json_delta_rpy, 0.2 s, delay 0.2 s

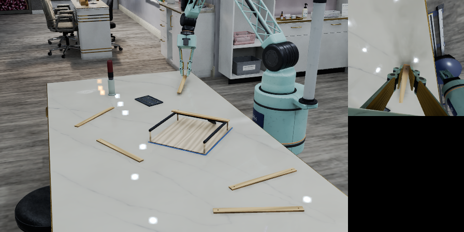R 357 -595 55, 17 32 -93, -90 43 -1, 22. Base. Camera 1126 1827 786, -25 -89 -38, -96 28 -1

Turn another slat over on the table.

{"arm": {"position": {"x": 0.1, "y": 8.3, "z": 39.8}, "rotation": {"roll": -6.6, "pitch": 3.4, "yaw": -1.8}, "grip": 0.08}}
